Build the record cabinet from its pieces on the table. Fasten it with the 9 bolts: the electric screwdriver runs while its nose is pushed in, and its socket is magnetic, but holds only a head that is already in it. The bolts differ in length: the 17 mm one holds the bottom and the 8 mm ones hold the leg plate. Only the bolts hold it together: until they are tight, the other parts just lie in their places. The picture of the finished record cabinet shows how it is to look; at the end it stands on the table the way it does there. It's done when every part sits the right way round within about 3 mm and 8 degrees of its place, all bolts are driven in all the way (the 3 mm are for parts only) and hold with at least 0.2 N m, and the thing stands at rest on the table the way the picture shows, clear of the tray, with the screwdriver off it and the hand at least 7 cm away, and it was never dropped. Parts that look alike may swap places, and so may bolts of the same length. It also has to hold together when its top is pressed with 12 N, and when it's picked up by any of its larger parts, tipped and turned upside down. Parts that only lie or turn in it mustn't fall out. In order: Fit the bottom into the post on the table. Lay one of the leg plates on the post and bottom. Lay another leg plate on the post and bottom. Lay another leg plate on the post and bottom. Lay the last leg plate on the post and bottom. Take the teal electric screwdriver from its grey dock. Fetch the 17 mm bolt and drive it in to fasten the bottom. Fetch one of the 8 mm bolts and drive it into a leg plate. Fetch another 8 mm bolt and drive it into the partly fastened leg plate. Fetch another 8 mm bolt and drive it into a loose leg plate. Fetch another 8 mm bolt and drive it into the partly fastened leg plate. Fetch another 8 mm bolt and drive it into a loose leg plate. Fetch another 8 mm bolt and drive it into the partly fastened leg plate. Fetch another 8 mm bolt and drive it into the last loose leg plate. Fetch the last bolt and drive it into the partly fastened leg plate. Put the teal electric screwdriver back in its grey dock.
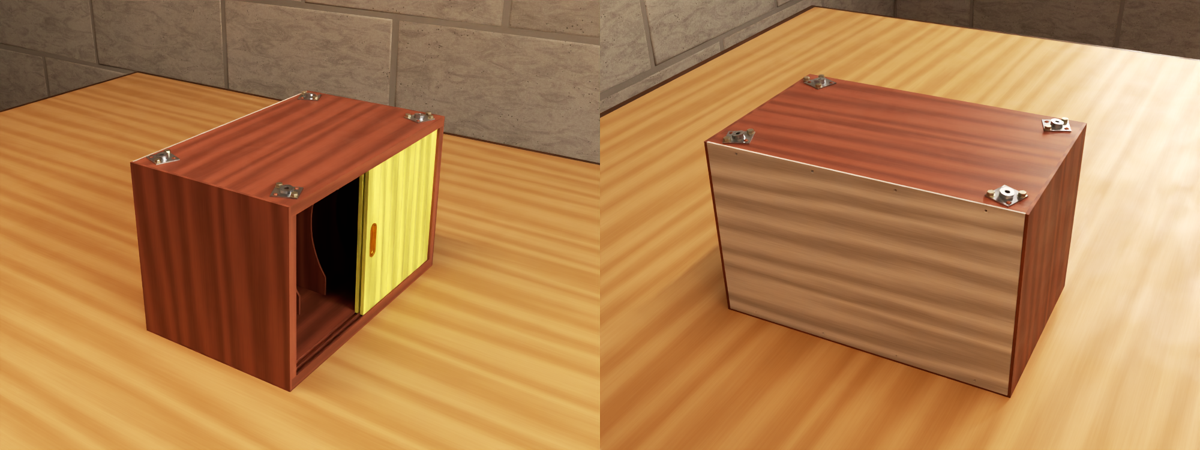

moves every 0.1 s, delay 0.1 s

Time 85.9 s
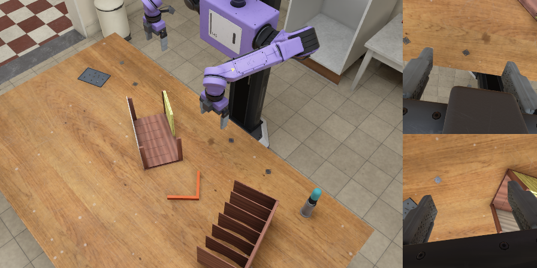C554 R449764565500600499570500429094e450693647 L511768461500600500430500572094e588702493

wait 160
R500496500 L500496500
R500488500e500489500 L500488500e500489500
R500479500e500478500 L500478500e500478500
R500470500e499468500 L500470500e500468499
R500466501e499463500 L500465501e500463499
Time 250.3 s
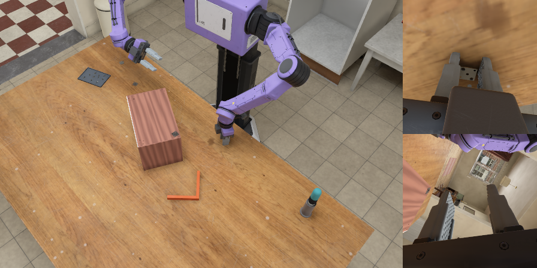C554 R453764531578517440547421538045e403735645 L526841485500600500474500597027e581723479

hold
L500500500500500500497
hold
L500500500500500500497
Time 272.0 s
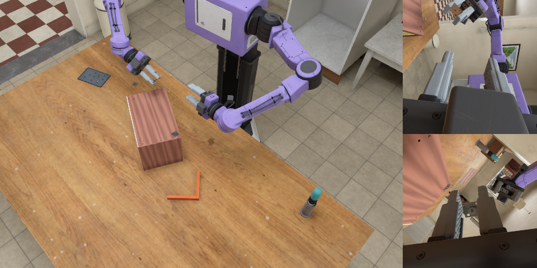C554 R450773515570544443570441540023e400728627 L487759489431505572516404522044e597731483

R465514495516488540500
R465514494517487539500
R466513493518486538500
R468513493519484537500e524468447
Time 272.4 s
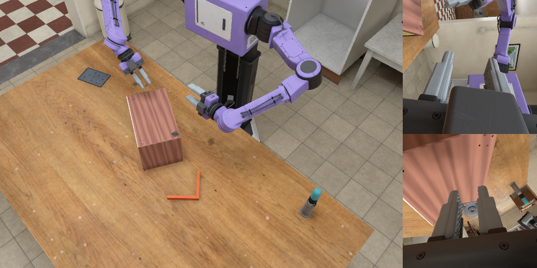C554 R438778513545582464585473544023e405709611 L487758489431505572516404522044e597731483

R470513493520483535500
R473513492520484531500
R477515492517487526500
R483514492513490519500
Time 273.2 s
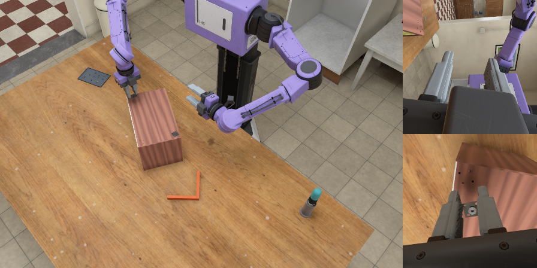C554 R424786509501600499579500562023e417703589 L487759489431505572516404521044e597730483

hold
hold
hold
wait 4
R500501500
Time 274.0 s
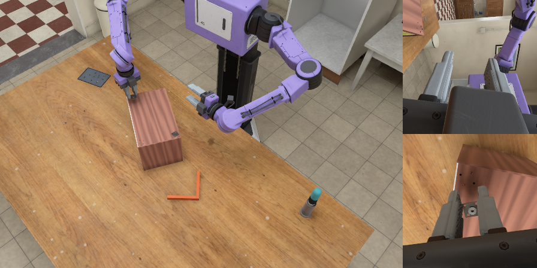C554 R424786509501600499579500562023e418703588 L487759489431505572516404522044e597730483

R498502502
R496505505
R492509509
R490513512500499500500e490507510
R489516513
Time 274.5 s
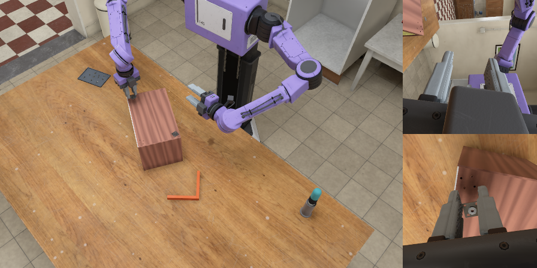C554 R423788510501600500579500562023e417703589 L487759489431505572516404521044e597730483

R490517512
R493515508
R496511504
R499508502
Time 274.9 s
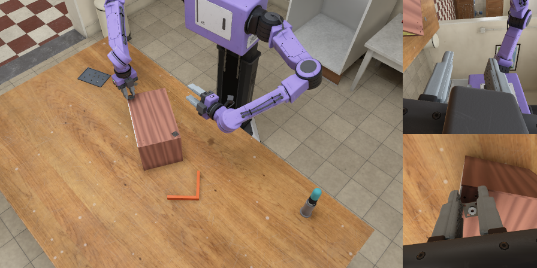C554 R419793514501600500578500563023e414706591 L487759489431505572516404522044e597730483

R500506501
R500505501
hold
R500503500
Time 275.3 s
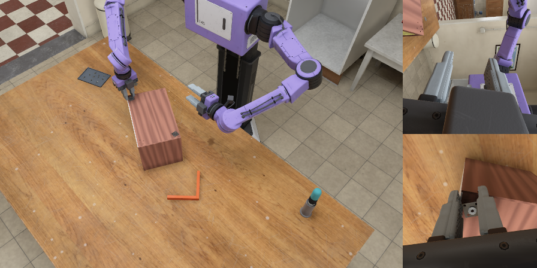C554 R419795514501600499578500563023e414707591 L487759489431505572516404521044e597730483

hold
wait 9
R500503500500500500510
hold
hold
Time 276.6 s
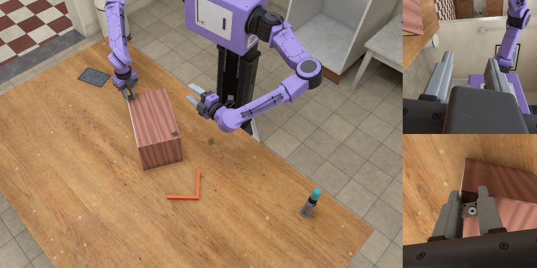C554 R419795514500600499578500563023e414707591 L487758489431505572516404522044e597730483

hold
R499502500
R500500499
R501496498500500500523
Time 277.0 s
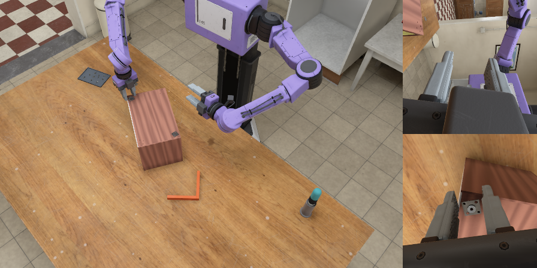C554 R419795514500600499578500563033e414707591 L487758489431505572516404522044e597730483

R503489495
R505483493
R506481493
R506485494
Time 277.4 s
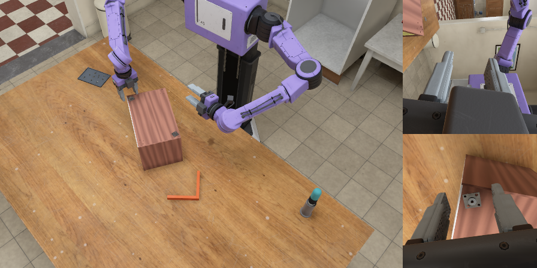C554 R420791512500600499578500563056e415705591 L487758489431505572516404522044e597730483

hold
hold
hold
hold
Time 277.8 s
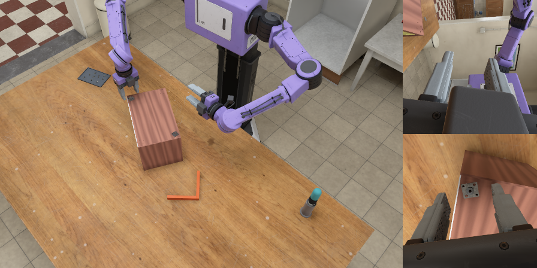C554 R421789511500600499578500563056e416704590 L487759489431505572516404521044e597730483

hold
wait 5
R500498500 L501500500499500499500
R500494500 L502499499497499497500
R500488500 L504500497493499493500
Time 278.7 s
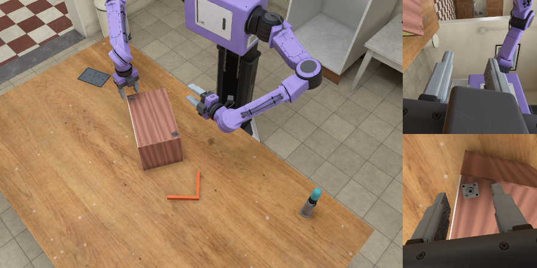C554 R421789511500600499578500563056e416704590 L487759489431505572516404522044e598730483

R500482500 L508503494486499487500
R500480500 L512508490480499481500
R500481500e500495504 L516512486474498475500
R500485500 L517513484471498473500
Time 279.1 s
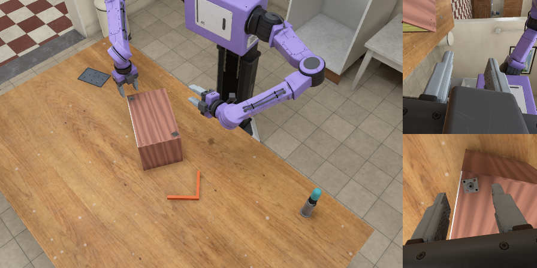C554 R421784511500600499578500563056e416702591 L489760487432522570504406534044e600727484

R500491500 L517512484470498472500
R499496501 L514508486474498475500e501483503
L510504490480498481500
L506501494486499488500
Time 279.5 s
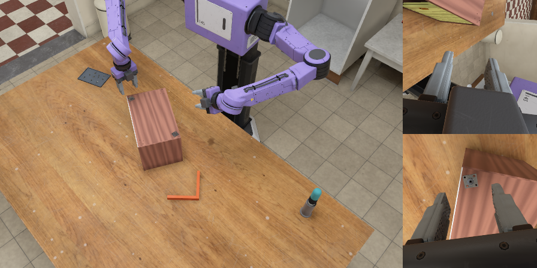C554 R421780511500600499578500563056e416701592 L495764483443561555477424561044e602720486

hold
L501500499497500497500
hold
L500500500
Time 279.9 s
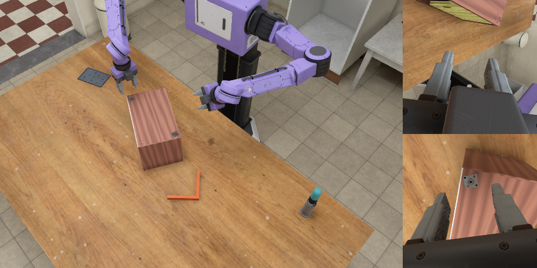C554 R421780511500600499578500563056e416701592 L496764481450573546469435569044e602718486

hold
hold
R500500501 B504500497
R497500504500501500500 L496500502500501500500 B516500487
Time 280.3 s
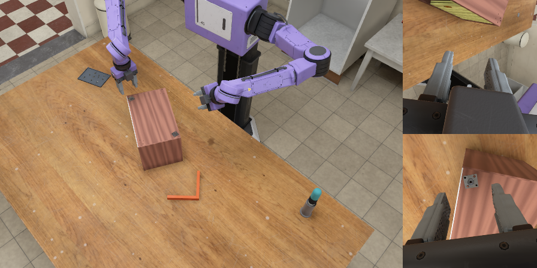C554 R421780511500600499578501562056e416701592 L496764481450573547468435569044e601718486

R491500510500503499500 L487500503500503500500 B533499474
R482503516501505499500 L476502503500505499500 B547498462
R478505518501506499500 L470503503500506499500 B553498458
R482504517 L476502505 B551498461
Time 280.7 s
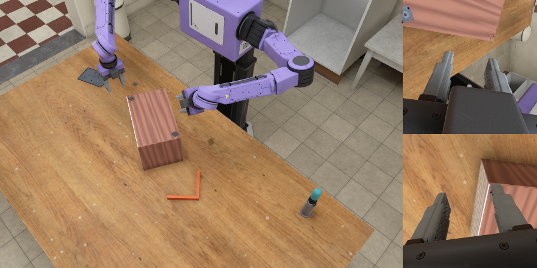C554 R398780514500600499586500551056e403700595 L468764474457573553478435573044e573716465

R495499511 L491499506 B542499468
R506496502500499500500 L507497504500499501500 B526499479
R514495490500497501500 L519497498500497501500
R517496482500495501500 L525498493500495501500
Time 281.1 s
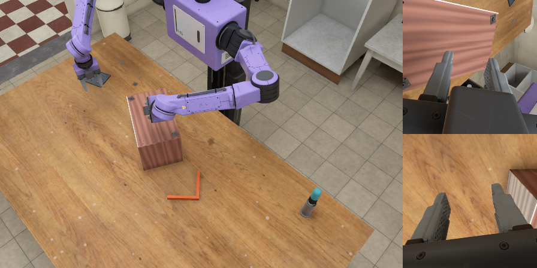C554 R383781515501600500590499545056e394700595 L450765469462573556483435574044e555715454

R516496480500495501500 L524497492500495501500
R509500484 L515499492500496500500
R502502489 L505502495
hold
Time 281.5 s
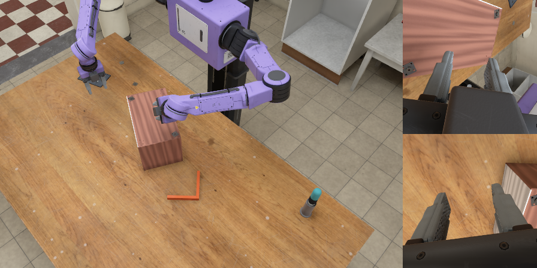C554 R388780509500600500587500549056e397700589 L457764467458573554480435573044e561717455

L501500501
hold
R502499500499499500500
R501500499 L501500499
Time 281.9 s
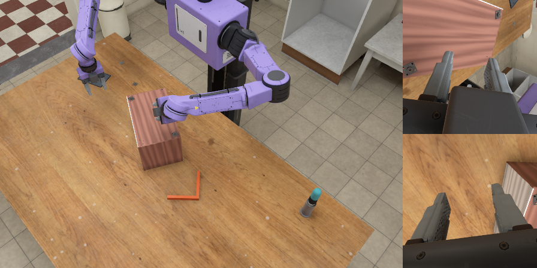C554 R388780509500600500587500549056e397700589 L457764467459573554480435573044e562717455

hold
hold
hold
hold
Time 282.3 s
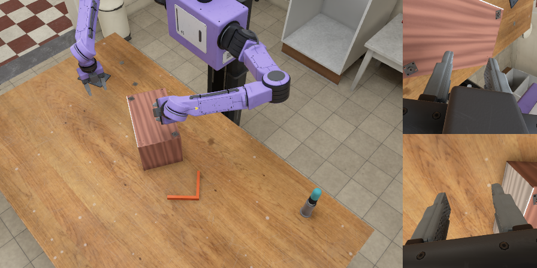C554 R388780509501600499587500549056e396700589 L457764467459573554480435573044e562717455

hold
hold
hold
hold
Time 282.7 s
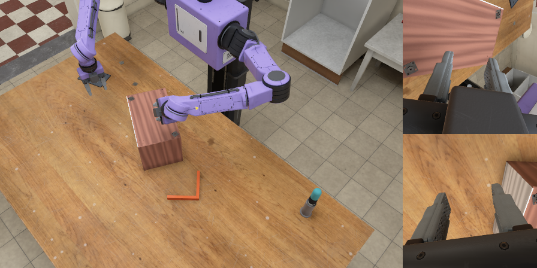C554 R388780509501600499587500549056e397700589 L457764467459573554480435573044e562717455

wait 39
R501499503500499500500
R503499507500497500500
R507501518500493500500
R511505530500489500510
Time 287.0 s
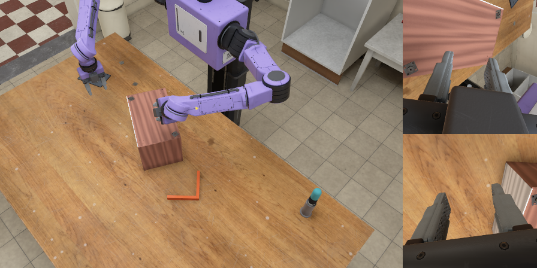C554 R388780510501600499586500551056e396699591 L457764467459573554480435573044e562717455

R515512542500486500500
R518519550500485500500e489502543
R520526555500485500500
R521530556501486500500
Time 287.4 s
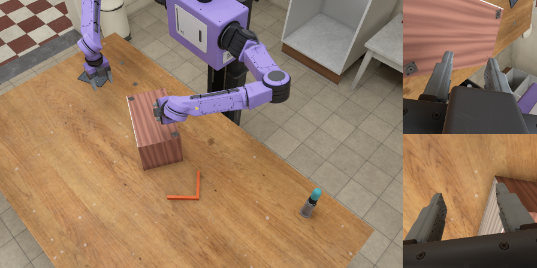C554 R393784524500600499578501563066e393699605 L457764467459573554480435573044e562717455

R521532556501488500500
R521534556501489499500e493515543
R521535555500489499500
R521536555500489499500
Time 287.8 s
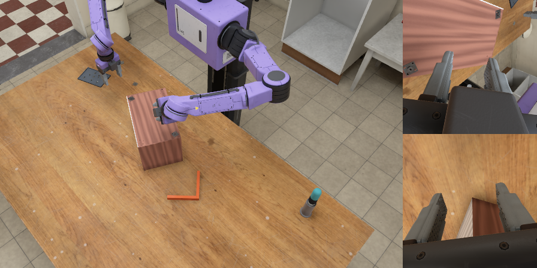C554 R399793540500600499569501572066e391702615 L457764467459573554480435573044e562717455

R520538554500489500500e498523540
R519539553501489500500
R520541551501488500500
R519542549501487500500e502529536
